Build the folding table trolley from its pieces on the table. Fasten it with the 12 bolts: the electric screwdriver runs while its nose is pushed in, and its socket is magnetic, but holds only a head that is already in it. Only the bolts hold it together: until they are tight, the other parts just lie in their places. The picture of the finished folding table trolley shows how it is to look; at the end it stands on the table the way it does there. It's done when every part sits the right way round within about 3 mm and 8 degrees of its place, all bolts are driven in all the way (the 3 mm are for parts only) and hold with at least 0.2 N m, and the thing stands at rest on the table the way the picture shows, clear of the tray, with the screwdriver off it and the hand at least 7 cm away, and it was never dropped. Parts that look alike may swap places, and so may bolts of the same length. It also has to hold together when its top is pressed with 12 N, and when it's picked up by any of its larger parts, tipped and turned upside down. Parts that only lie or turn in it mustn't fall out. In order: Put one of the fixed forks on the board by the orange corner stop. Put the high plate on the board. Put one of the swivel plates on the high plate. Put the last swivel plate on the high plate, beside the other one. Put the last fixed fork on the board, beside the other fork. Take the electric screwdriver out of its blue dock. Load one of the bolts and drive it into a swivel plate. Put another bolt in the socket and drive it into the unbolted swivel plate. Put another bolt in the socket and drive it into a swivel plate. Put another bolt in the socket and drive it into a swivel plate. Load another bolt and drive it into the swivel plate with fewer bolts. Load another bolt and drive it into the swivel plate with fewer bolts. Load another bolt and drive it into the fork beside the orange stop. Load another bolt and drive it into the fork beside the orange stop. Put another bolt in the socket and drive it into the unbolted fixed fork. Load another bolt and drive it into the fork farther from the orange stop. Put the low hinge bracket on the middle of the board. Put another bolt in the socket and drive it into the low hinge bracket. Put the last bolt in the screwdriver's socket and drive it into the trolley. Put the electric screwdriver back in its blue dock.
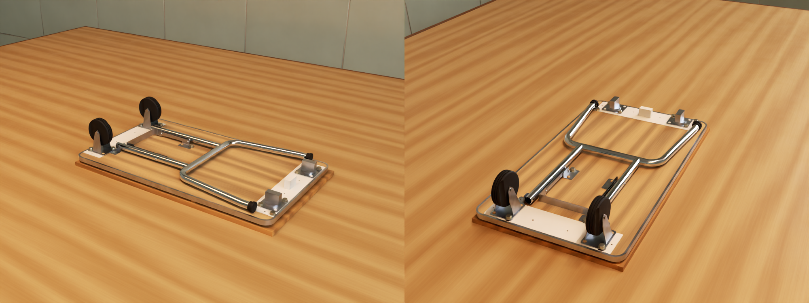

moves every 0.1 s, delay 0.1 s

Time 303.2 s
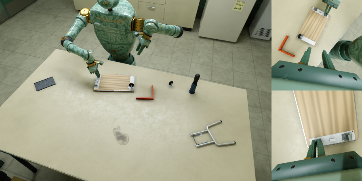C550 R432771516526597499497500400007e368724566 L510716524460591491479500598037e587698565

hold
R500500500
hold
hold
hold
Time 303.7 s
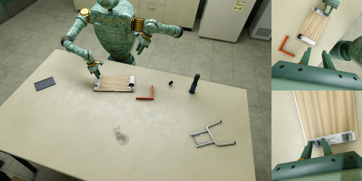C550 R433771516526597499497500400032e368724566 L510716524460591491479500598037e587698565

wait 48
R500499501500500500468
hold
hold
hold
hold
hold
hold
hold
hold
hold
hold
hold
hold
hold
hold
hold
hold
hold
hold
hold
hold
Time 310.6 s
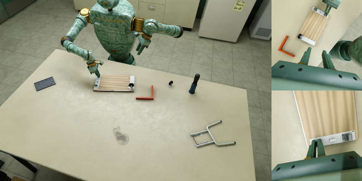C550 R432771516526597499497500400007e368724566 L510716524460591491479500598037e587698565

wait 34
R501498500
R501496500500501500500
hold
hold
R500501501
R500502500
